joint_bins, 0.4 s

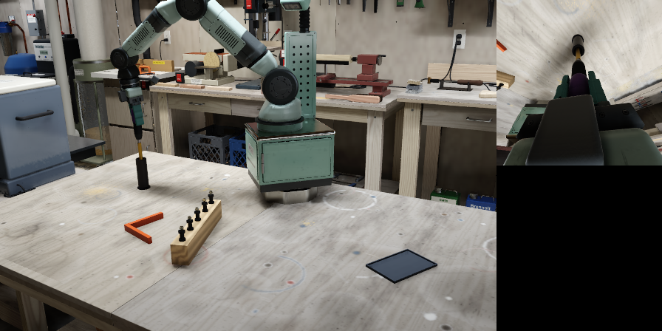R joints 100 38 -19 92 10 56 -47, -214 -491 254, -3 10 -99, -97 -26 0, 35. Camera 1541 -449 627, -93 19 -31, 21 98 -3

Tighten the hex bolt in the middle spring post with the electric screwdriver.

121 112 124 126 124 146 135 0
